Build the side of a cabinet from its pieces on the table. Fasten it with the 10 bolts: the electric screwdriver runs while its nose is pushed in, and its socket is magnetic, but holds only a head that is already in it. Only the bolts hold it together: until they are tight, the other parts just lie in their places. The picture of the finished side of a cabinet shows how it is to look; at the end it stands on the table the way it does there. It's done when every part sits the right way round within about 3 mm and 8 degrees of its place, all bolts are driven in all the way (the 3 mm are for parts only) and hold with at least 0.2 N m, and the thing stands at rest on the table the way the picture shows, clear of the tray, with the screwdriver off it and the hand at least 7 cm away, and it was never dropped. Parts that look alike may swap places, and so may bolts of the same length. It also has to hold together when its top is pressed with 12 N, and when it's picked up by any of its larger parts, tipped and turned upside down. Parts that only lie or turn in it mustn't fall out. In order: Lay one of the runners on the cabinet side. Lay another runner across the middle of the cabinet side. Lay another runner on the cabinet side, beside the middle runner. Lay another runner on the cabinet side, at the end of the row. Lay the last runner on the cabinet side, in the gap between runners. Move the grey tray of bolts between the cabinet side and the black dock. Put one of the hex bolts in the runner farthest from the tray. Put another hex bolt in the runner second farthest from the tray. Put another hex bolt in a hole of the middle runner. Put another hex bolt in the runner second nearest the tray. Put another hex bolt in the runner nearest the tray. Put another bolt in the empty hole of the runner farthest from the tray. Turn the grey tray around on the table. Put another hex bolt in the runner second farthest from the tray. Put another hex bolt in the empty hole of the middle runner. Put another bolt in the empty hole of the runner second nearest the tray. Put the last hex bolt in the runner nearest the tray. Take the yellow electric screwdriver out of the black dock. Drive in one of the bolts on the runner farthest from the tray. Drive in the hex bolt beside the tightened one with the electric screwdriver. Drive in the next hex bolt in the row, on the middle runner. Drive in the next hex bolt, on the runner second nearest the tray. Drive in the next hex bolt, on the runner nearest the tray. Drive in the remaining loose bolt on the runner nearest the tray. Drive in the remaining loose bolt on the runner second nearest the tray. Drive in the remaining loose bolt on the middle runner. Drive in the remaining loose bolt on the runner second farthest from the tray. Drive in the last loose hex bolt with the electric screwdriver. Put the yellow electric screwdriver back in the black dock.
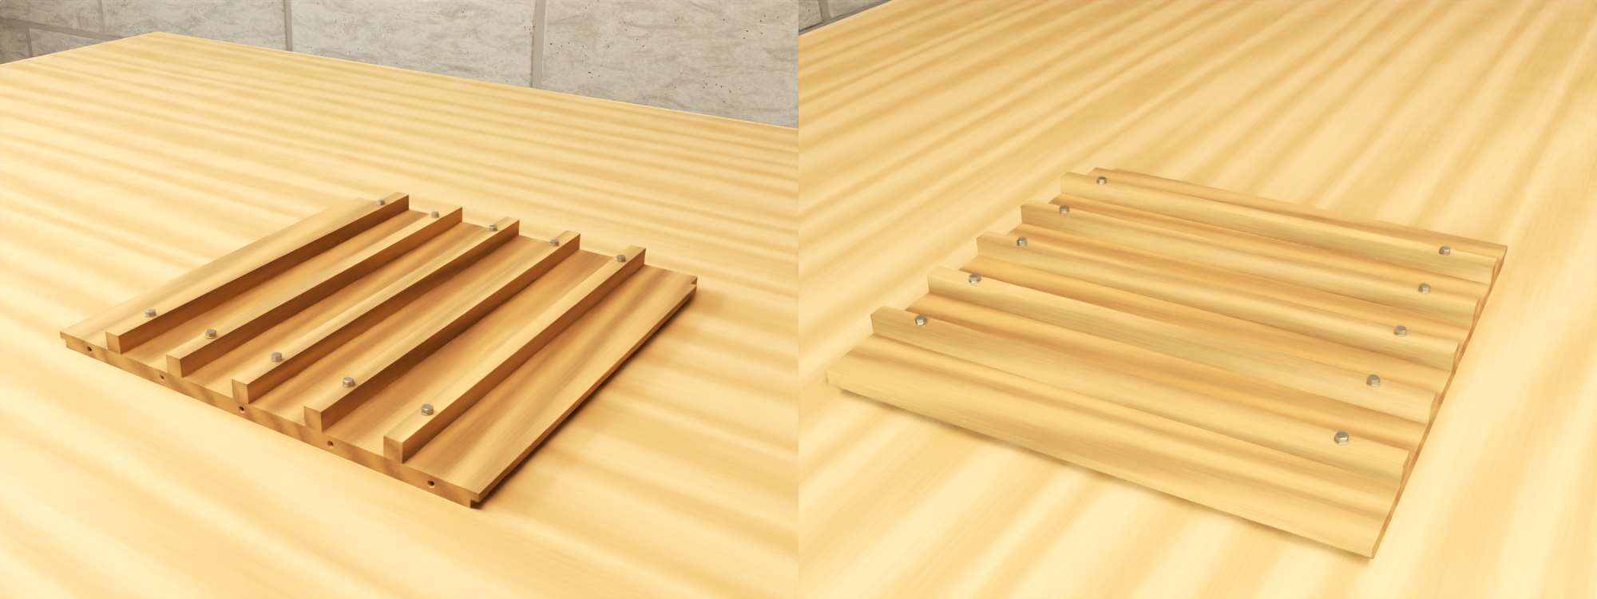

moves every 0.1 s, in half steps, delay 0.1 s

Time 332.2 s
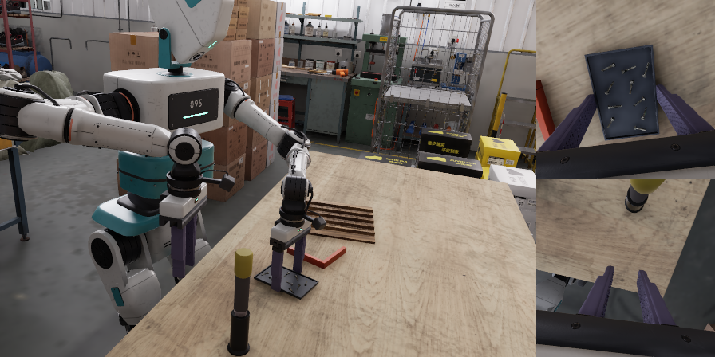C520 R466625452499600500477500403038e392546447 L526664509501600501443501418096e528591583

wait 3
L500496500
L500500500
L500500500
L498498500
L498498500
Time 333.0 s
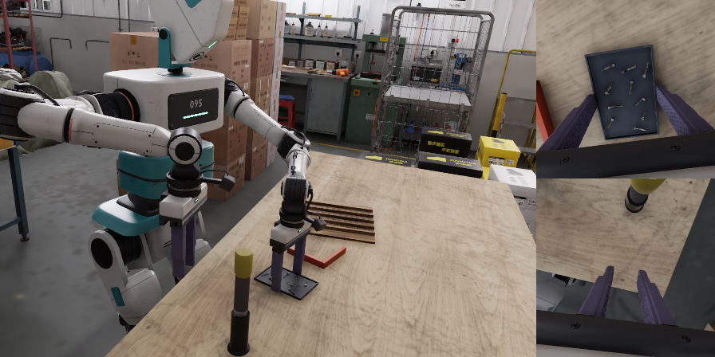C520 R466625452499600500477500403038e392546447 L526665509501600501443501418096e528592583

L500500502
L501500502
L501502502
L502504500
L500494500500500500500
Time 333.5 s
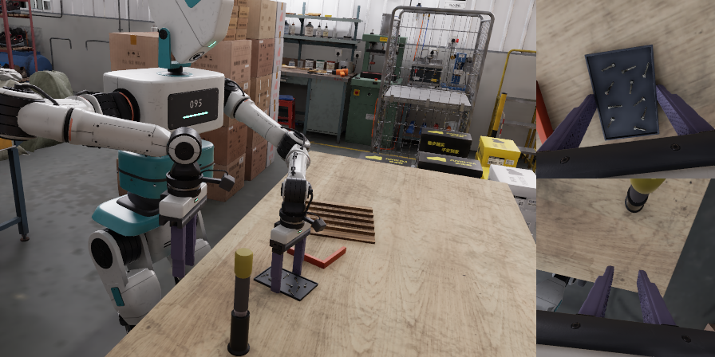C520 R466625452499600500477500403038e392546447 L526665509500600500443500418096e528592584

hold
hold
L500494500
hold
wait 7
L500494500500500498520
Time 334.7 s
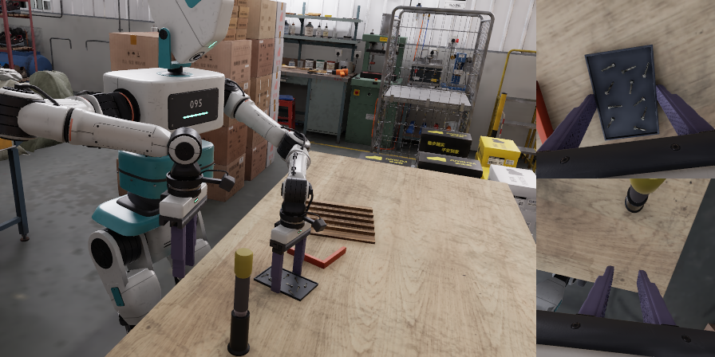C520 R466625452499600500477500403038e392546447 L526665509500600500443500418096e528592584

L500500500
hold
hold
L500502502502498500500
L500496502
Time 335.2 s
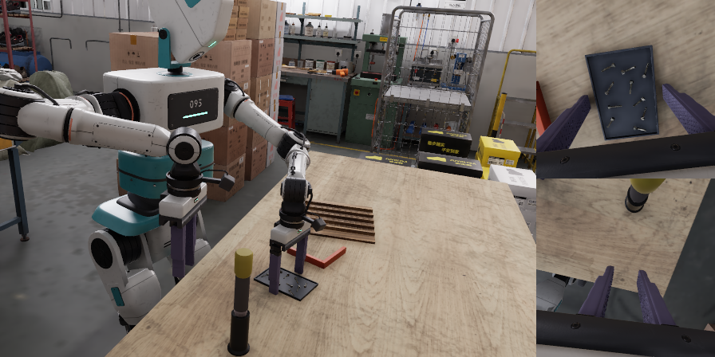C520 R466625452499600500477500403038e392546447 L526665509501600500444501417116e528592583

L500484502
L500476502500502500500
L500470500500506500460
L498470500500512500460
L495472497500520500460
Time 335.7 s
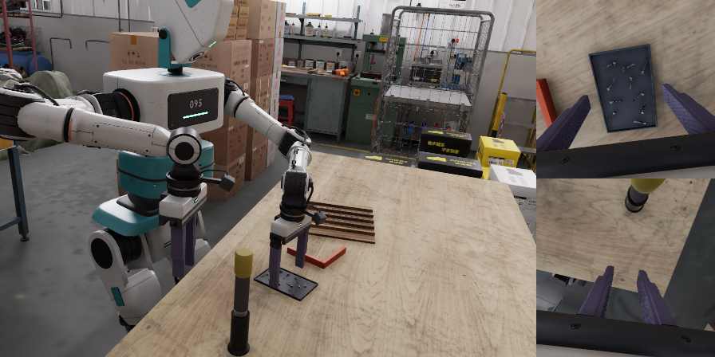C520 R466625452499600500477500403038e392546447 L526659509501600501441501419116e528590583

L495480497500528500460
L495488495500532500460
L495490495500536500460
L494490492500536500460
L494490492500536500460
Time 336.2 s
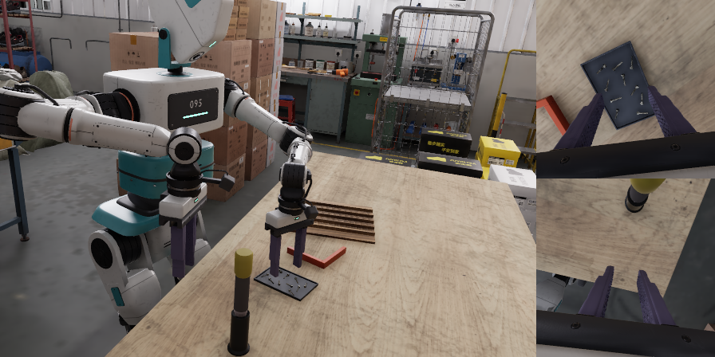C520 R466625452499600500477500403038e392546447 L524655508501600500423501436071e529588583

L491490494500536500465
L491492494500538500500
L491492494500538500500
L493492494500536500500e500484492
L493490494500536500500
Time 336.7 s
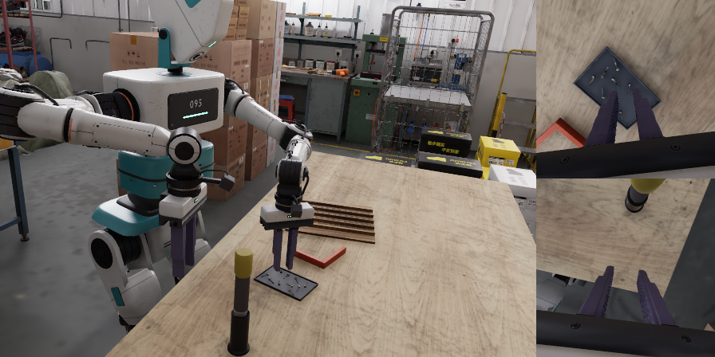C520 R466625452499600500477500403038e392546447 L522653506501600500404501471015e529586581

L492490492500536500500
L492492492500536500500
L493490494500536500500
L493490494500536500500
L491490494500536500500
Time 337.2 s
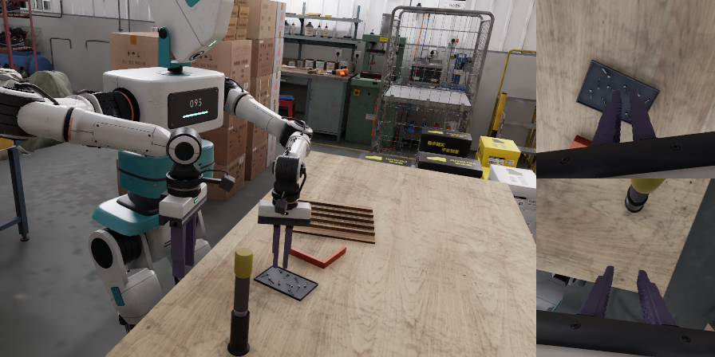C520 R466625452499600500477500403038e392546447 L520650504501600499400501505014e528582579

L493492494500536500500
L495492495500536500500
L495492495500536500500
L493490494500536500500
L493490494500532500500
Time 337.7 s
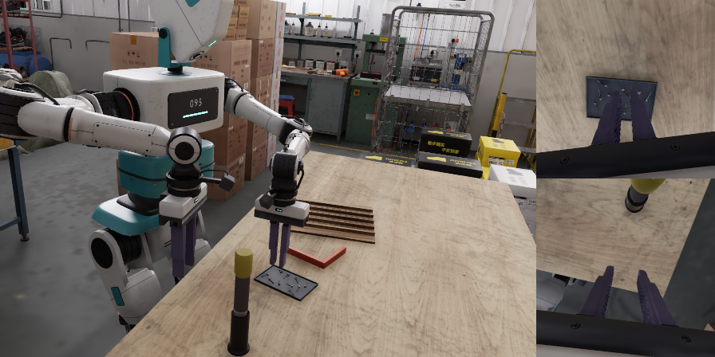C520 R466625452499600500477500403038e392546447 L518648502501600499408501539014e528581577

L495494495500526500500
L495496495500520500500
L497498497500512500500
hold
hold
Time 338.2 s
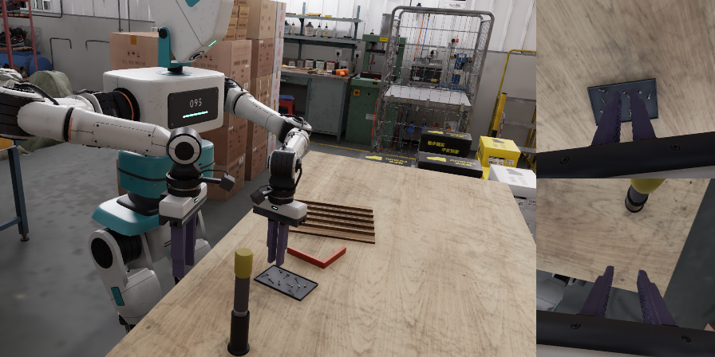C520 R466625452499600500477500403038e392546447 L517646501501600499417501557014e527579576

hold
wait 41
L501500502497502503500
L503502505492502508500
L506506508485502513500
L508508510480502516500e534518559
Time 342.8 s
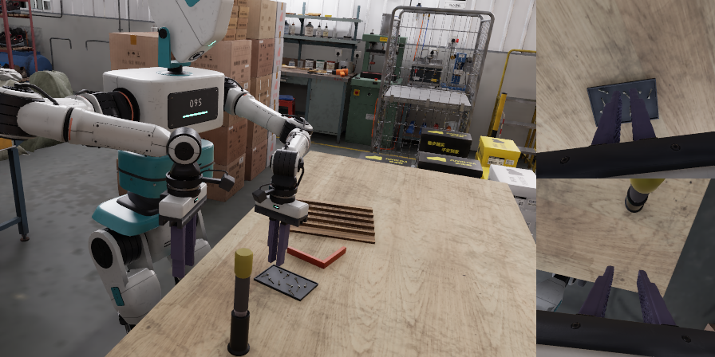C520 R466625452499600500477500403038e392546447 L517646502498600496418500557014e529580579

L509508512476504517500
L507508516475504519500
L509506516475504521500
L511506515474504523500
L511504515474504523500
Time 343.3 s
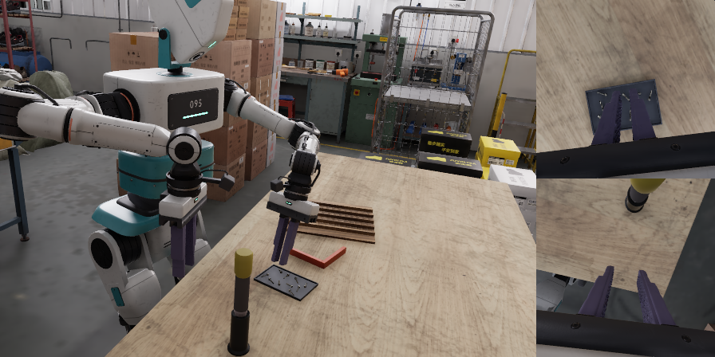C520 R466625452499600500477500403038e392546447 L519648505483596477419500559014e537588597

L509504514473504520500
L509506514473504520500
L509506514475504521500
L511504515475502521500
L511506515475502519495
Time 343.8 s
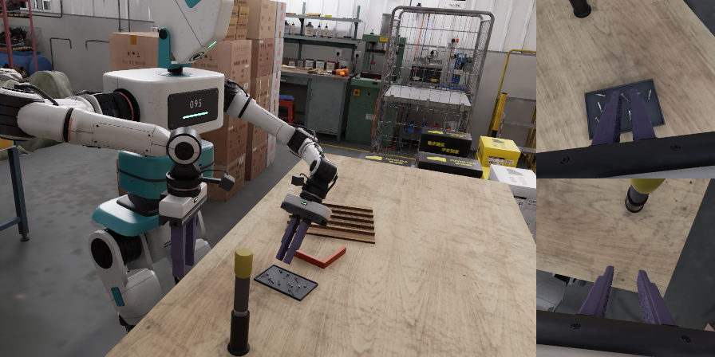C520 R466625452499600500477500403038e392546447 L522650510462580454422499563014e537597615

L511514513480502516500
L508522510485502513500
L505530505490502508500
L501536502495500503500
L498532500498500501500
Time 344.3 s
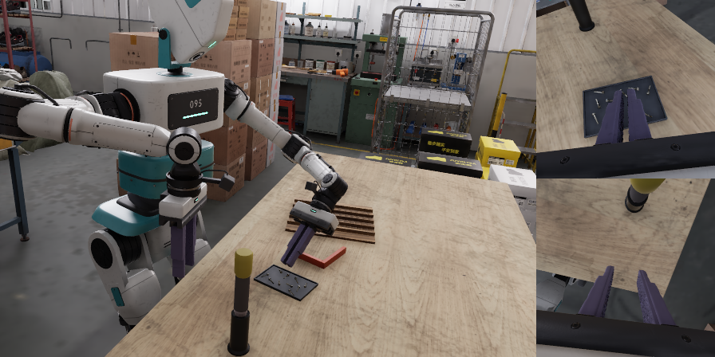C520 R466625452499600500477500403038e392546447 L525655513451565442424500565008e532605622

L498526501
L500514502
hold
L500500500
hold
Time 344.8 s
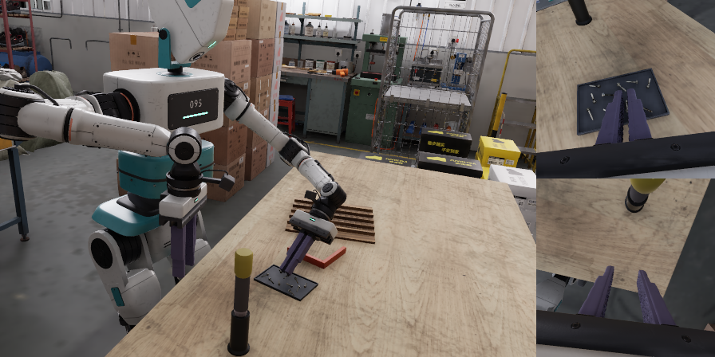C520 R466625452499600500477500403038e392546447 L524660513450564442424500565008e531608622

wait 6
L500504500
L500510498
L500512498
L500510500
hold
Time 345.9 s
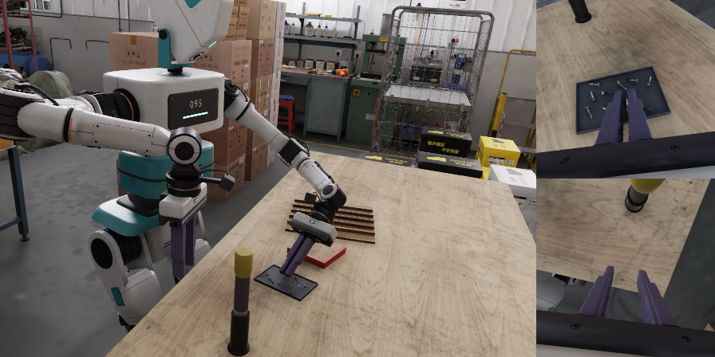C520 R466625452499600500477500403038e392546447 L524662513450564442424500565008e530608621

L502504500
L502504500
L500504502
L498504501
hold
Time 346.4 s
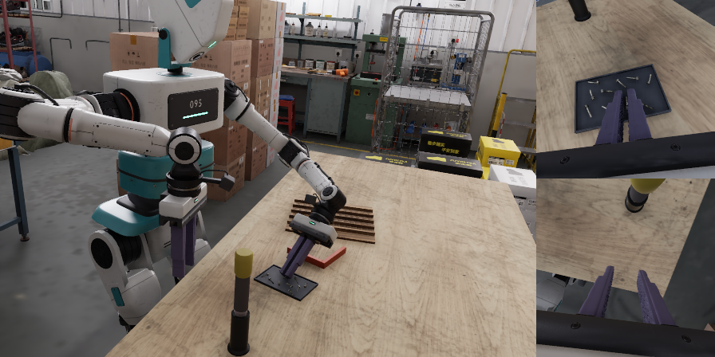C520 R466625452499600500477500403038e392546447 L524663513450564442424500565008e530609621

L500506500
L500508500e502496499
L500500500
L501500502
hold
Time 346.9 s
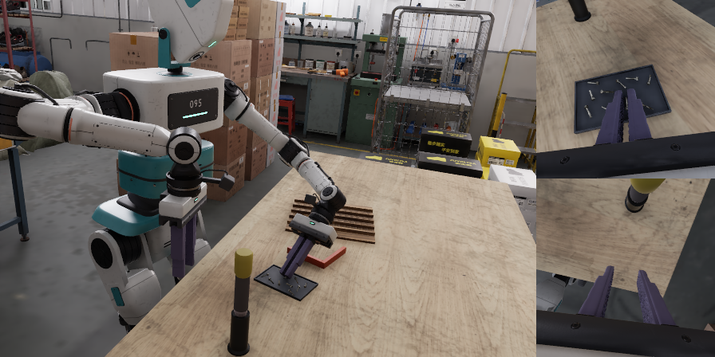C520 R466625452499600500477500403038e392546447 L524663513450564442424500565008e530608621

hold
hold
hold
hold
hold
hold
hold
L500502500500500500492
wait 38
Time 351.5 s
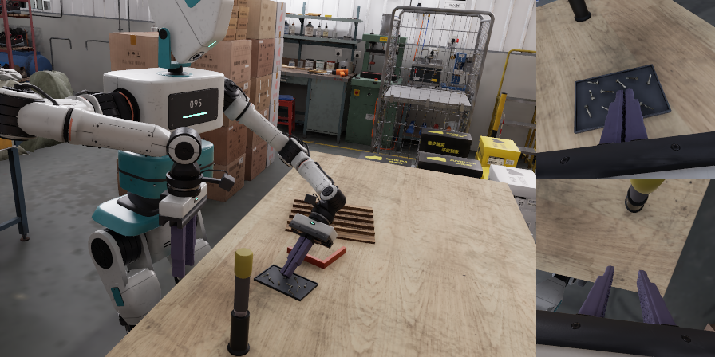C520 R466625452499600500477500403038e392546447 L524663513450564441424500565002e530608621

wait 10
L500498502
L501486506502500499500
L505472513505498497500
L516464530509496496500
L524462549514496493500
L533468569521494490500
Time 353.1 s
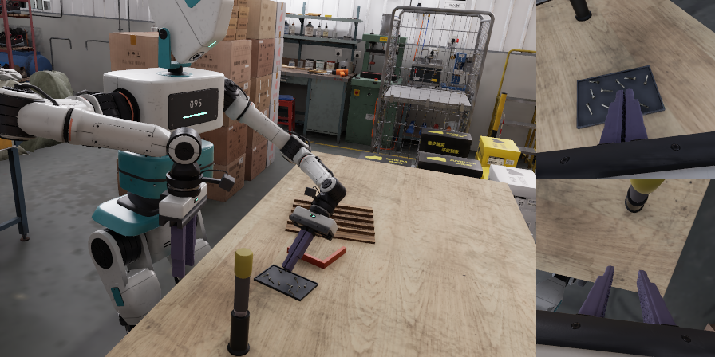C520 R466625452499600500477500403038e392546447 L526658517453568443422499563002e533605625

L542476584527492488500
L547480591530492486500
L548482593532490487500
L547488597532490487500
L547494599532490487500
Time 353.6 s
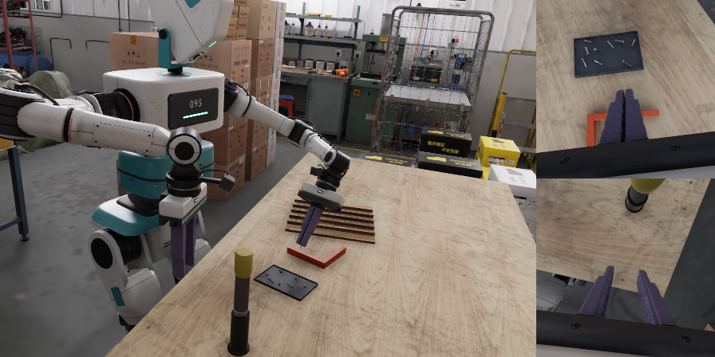C520 R466625452499600500477500403038e392546447 L536651537465583457418495557002e537593639

L545496599532490487500
L545494599532490485500
L545492601532490485500
L545490601532490485500
L543490600532490485500
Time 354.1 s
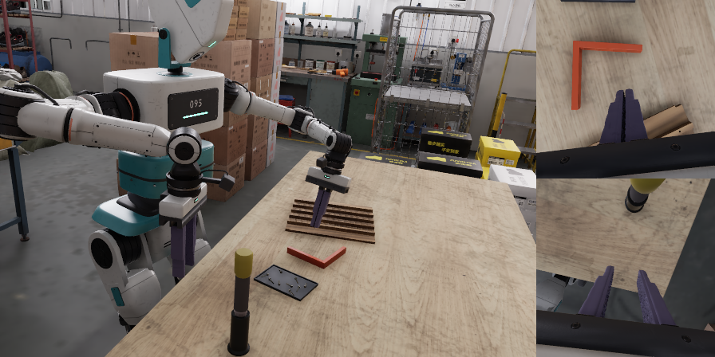C520 R466625452499600500477500403038e392546447 L550649567482597483411491544002e537584649

L545488599532490487500
L547486599532490487500e497472520
L549484600532490485500
L549484600532490485500
L547484599532490485500
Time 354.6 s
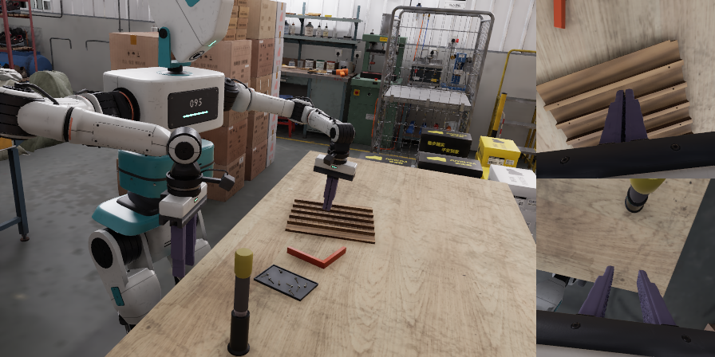C520 R466625452499600500477500403038e392545447 L562645594496599511406492533002e536577656

L545482597532490485500
L543482596532490485500
L540482591530490486500
L536482582525492487500
L528486564521494490500
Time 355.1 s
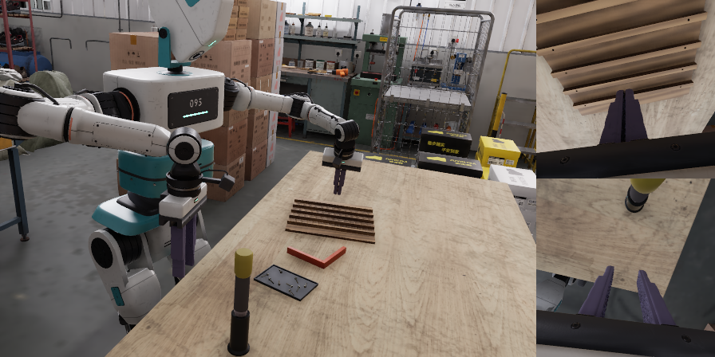C520 R466625452499600500477500403038e392546447 L573641618506593537403497523002e534574660

L519492543514496493500
L510496521507498496500
hold
hold
hold
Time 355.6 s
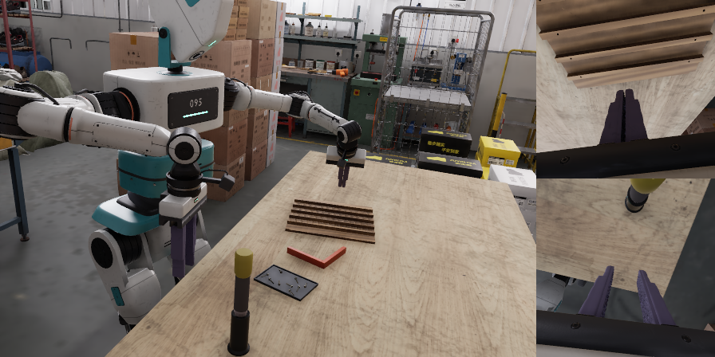C520 R466625452499600500477500403038e392546447 L579638631510586550402501518002e534574662

hold
hold
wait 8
L510506500
L526514496
L545522490
